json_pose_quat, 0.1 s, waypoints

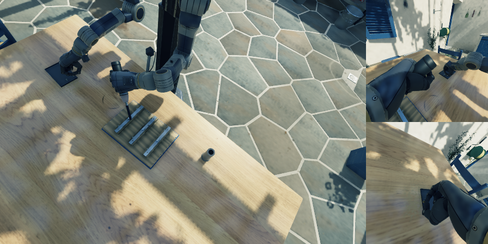R 456 -175 54, 13 6 -99, 84 -54 8, 0, tips 18 39 106, 20 51 108, 6 45 63, -10 43 56, -22 41 51. L 391 105 247, -12 -68 -72, -86 43 -27, 0, tips 36 -63 103, 20 -35 72, 5 -34 71, -9 -29 67, -21 -28 66. Base. Camera 662 555 907, -42 -15 -89, -63 76 17
{"right": {"position": [0.456, -0.175, 0.054], "rotation": [0.004, 0.875, 0.478, 0.072], "gripper": 0.000, "thumb": [0.018, 0.039, 0.106], "index": [0.020, 0.051, 0.108], "middle": [0.006, 0.045, 0.063], "ring": [-0.010, 0.043, 0.056], "little": [-0.022, 0.041, 0.051]}, "left": {"position": [0.391, 0.105, 0.247], "rotation": [0.233, 0.445, -0.814, 0.290], "gripper": 0.000, "thumb": [0.036, -0.063, 0.103], "index": [0.020, -0.035, 0.072], "middle": [0.005, -0.034, 0.071], "ring": [-0.009, -0.029, 0.067], "little": [-0.021, -0.028, 0.066]}, "base": [0.000, 0.000, 0.000]}

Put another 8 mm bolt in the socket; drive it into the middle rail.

{"right": {"position": [0.457, -0.166, 0.055], "rotation": [0.003, 0.829, 0.555, 0.066], "thumb": [0.019, 0.044, 0.103], "index": [0.020, 0.047, 0.105], "ring": [-0.010, 0.043, 0.055], "little": [-0.021, 0.041, 0.051]}, "left": {"position": [0.379, 0.088, 0.233], "rotation": [0.190, 0.432, -0.849, 0.236], "thumb": [0.034, -0.066, 0.101], "index": [0.021, -0.044, 0.057], "middle": [0.006, -0.044, 0.059], "ring": [-0.010, -0.041, 0.053], "little": [-0.022, -0.040, 0.046]}, "base": [0.000, 0.001, 0.000]}
